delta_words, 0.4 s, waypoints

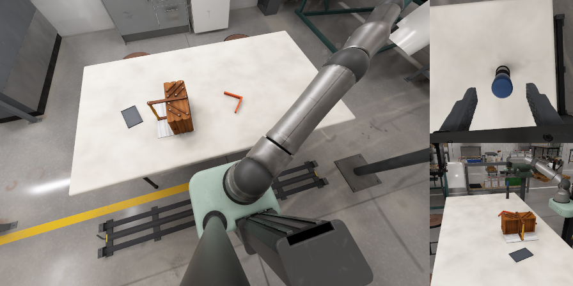R 638 487 625, 22 97 6, 28 0 -96, 60. Base. Camera 773, 0 91 40, 100 0 0

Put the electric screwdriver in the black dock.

done
